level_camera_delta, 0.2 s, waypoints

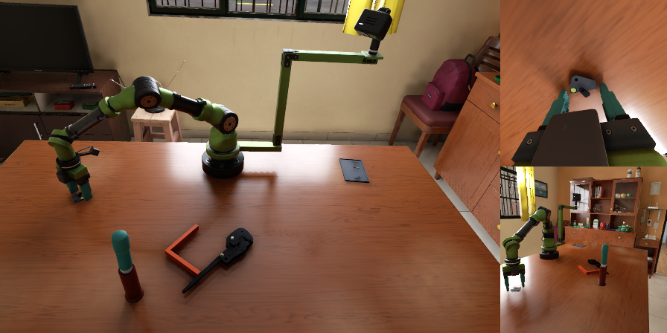R -556 782 830, 0 100 0, -88 0 47, 60. Camera 797, 3 61 79, 100 -5 0

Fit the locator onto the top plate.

R500500500500500500460
